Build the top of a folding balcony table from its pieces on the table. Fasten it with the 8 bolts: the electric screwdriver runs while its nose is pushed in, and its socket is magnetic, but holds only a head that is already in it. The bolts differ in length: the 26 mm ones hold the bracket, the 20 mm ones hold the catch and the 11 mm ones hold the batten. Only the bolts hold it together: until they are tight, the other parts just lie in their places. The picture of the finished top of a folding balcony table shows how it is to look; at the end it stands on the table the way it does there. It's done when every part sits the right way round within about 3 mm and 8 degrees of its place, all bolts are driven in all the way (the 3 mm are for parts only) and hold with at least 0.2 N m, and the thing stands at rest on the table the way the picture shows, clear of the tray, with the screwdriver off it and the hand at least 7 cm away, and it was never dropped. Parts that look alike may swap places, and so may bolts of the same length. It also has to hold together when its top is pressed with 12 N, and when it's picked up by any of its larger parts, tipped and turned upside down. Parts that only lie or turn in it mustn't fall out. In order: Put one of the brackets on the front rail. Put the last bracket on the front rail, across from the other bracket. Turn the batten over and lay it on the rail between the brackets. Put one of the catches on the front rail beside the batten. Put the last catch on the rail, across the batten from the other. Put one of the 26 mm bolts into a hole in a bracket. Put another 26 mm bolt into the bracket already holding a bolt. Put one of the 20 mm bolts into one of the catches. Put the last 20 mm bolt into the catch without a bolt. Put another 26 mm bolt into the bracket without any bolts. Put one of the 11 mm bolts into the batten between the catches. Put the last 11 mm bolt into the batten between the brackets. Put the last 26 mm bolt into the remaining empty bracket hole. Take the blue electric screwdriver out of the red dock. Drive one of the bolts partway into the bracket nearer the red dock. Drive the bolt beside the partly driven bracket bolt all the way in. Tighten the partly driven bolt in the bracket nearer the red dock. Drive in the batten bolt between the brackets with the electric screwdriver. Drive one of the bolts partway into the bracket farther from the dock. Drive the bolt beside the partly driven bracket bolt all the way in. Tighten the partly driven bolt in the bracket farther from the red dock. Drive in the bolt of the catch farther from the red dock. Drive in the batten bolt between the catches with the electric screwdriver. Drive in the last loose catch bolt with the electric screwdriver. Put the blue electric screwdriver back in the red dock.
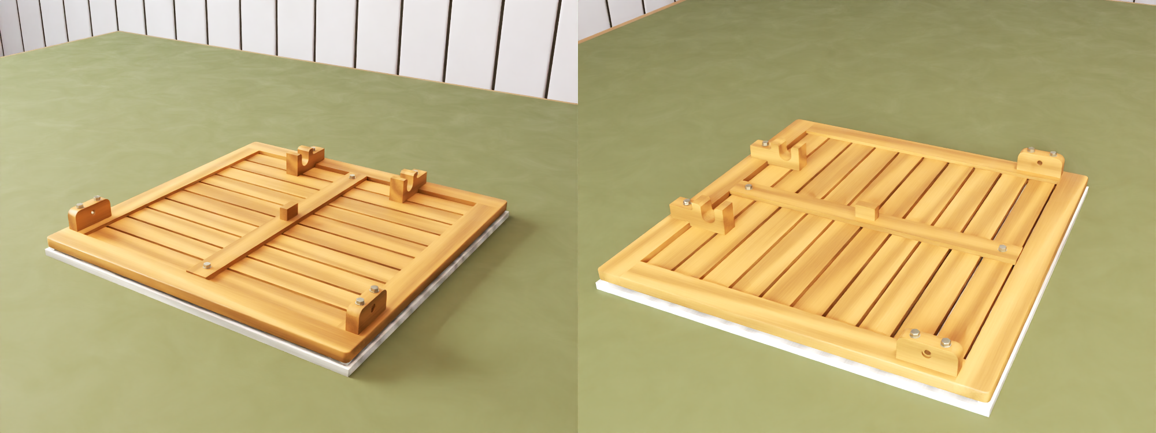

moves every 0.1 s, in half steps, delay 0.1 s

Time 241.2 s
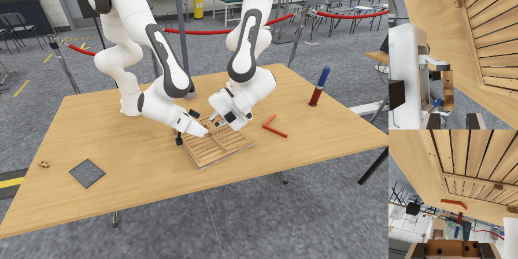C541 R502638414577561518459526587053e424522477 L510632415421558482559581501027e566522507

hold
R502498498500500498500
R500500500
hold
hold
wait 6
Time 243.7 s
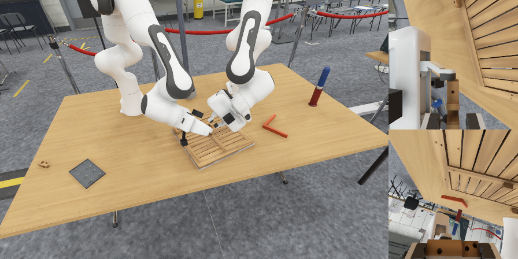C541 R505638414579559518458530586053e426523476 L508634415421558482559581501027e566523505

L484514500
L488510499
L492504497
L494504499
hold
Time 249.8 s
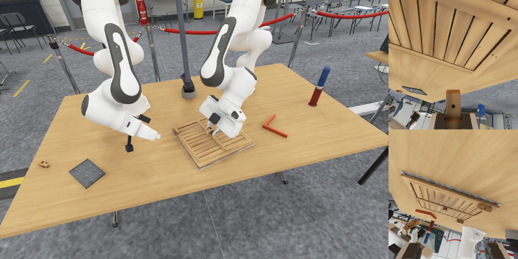C541 R445639409562574527437525574068e407516479 L507643411448582478562519424014e559526502

R386514489497488512500 L503516494468552459500
R387512491495488513500 L505516493472554457500
R387512495497488512500 L503516492474554456500
R387514495497490512500e492506483 L503516492478556458500
R387518493497490512500 L505516491480556458500
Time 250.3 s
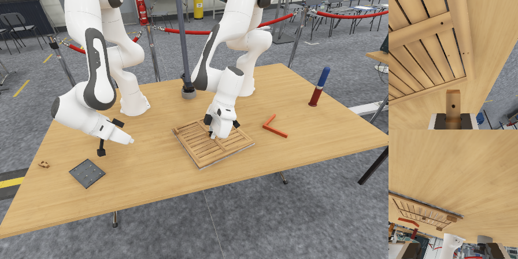C541 R415642407552580530428521566068e402517476 L508647409469592475517479404014e553528502

R387516491497488510500 L505514491482556458500
R387516491497488510500 L503514494486558457500
R387516493495490513500 L505514493489558455500
R389514493495490513500 L505514493491558455500
R391512491497488512500 L503514494494558456500
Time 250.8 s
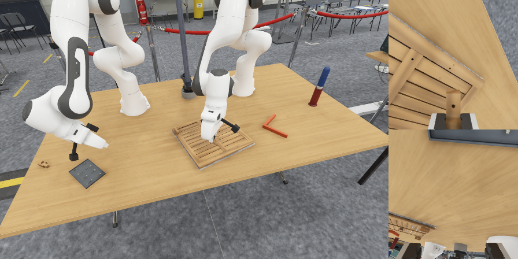C541 R386646406541586532420516558068e399520470 L509651407493596473456472415014e544530503

R392514489497488512500 L503514492498556458500e462516506
R395516490497490512500e494522464 L503514494502554460500
R393516493495490513500 L503516494502546464500
R391514493495490511500 L505528493501534474500
R387512491497490510500 L502542496500522484500
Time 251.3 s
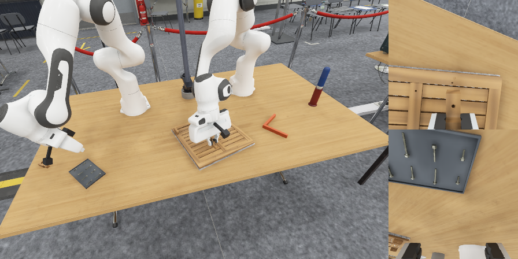C541 R358650403529590533414509549068e396525462 L510655405513595471415496447014e536534503

R388510489497490512500e484532461 L502552496
R388510489495488513500 L500552496500502498500
R389512491495488513500 L504540498
R393518493497490510500e461532472 L502524498
R407528491497492508500e449532477
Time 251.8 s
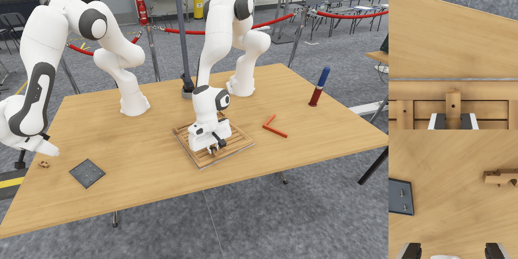C541 R328653401517593532408502540068e390532453 L511666404516594470412500453014e531542499

R419538494497496506500e440530482
R439550494498498504500e440532486
R457554496e447530489
R476544498498500502500
R486526497e478512498
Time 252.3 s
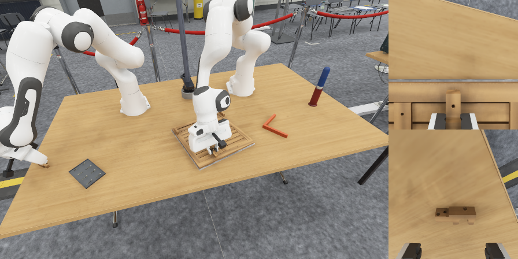C541 R311664400512594532407499537068e376541448 L511667404516594470412500453014e531543498

hold
L500500500
R504500500
hold
hold
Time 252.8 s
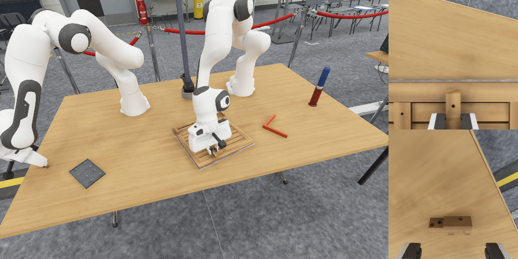C541 R310666400512594531407499537068e373543447 L510667404516594470412500453014e531543498

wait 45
L500502498
L500506498
L500508500
L500506500
L500504500
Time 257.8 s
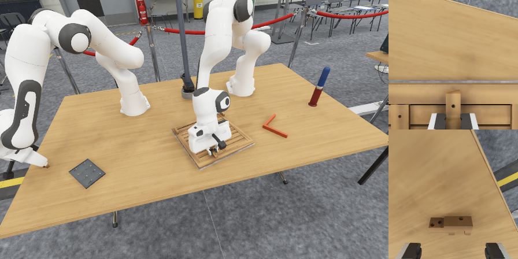C541 R310666400512594531407499537068e373543447 L510668404516594470412500453014e531543498

L500506502
L500506502
hold
L498506502
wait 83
L498506502500500500514
L498506502500500500512
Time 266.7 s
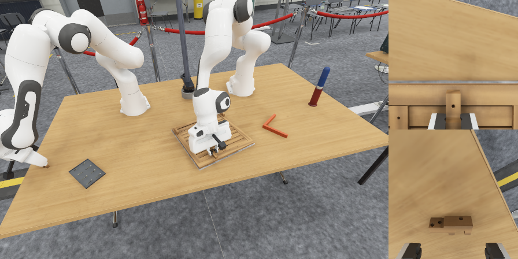C541 R310666400512594531407499537068e373543447 L511668404516594470412500453014e530544497

hold
hold
R500502500
R500506500 L500494500
R502512502e490504501 L502486500
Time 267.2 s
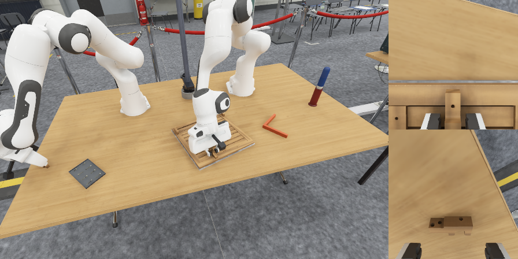C541 R310666400512594531407499537068e373543447 L510669404516594470412500453026e530544497

R504520502 L500474500
R506526501e486510499 L500466500
R504528500 L498460498
R500522500 L500460500
R500514498 L500468498
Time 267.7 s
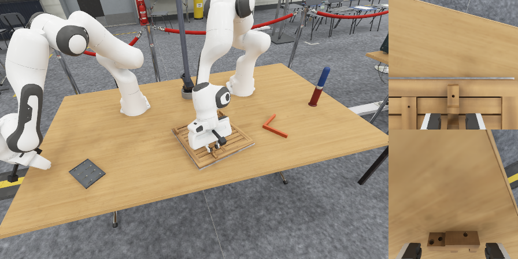C541 R311672400512594532407499537068e370545447 L510661404516594470412500453026e532540500

R500508498 L502478500
L502490500
R502504500
hold
hold
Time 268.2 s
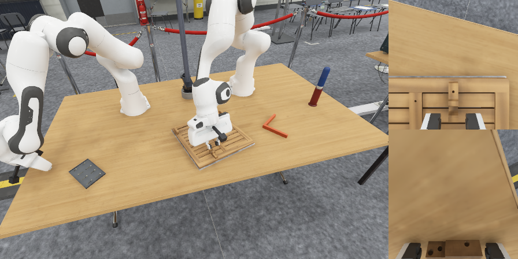C541 R311674400512594531407499537068e370546446 L511657404516594470412500453026e534537501

R500500500500500500460
R500500500500500500460
R500500500500500500460
R500500500500500500460
R500500500500500500460
R500500500500500500490
